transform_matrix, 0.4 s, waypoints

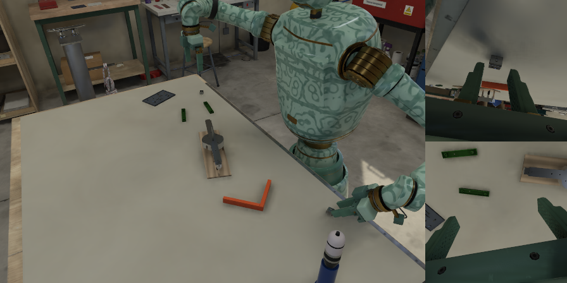R 436 -299 283, 0 0 -100, 0 100 0, 110. L 299 418 35, 31 -64 -70, 90 44 -1, 34. Base. Camera 910 883 779, -34 -75 -57, -89 44 -5
right matrix: -1.000 0.000 0.000 0.436 0.000 1.000 -0.001 -0.299 0.000 -0.001 -1.000 0.283; gripper: 0.110
left matrix: -0.312 0.898 0.310 0.299 0.628 0.439 -0.642 0.418 -0.713 -0.005 -0.701 0.035; gripper: 0.034
base: 0.000 0.000 0.000

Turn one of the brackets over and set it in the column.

right matrix: -1.000 0.000 -0.001 0.436 0.000 1.000 -0.001 -0.299 0.001 -0.001 -1.000 0.283
left matrix: -0.313 0.899 0.307 0.304 0.638 0.438 -0.633 0.404 -0.704 -0.003 -0.711 0.019
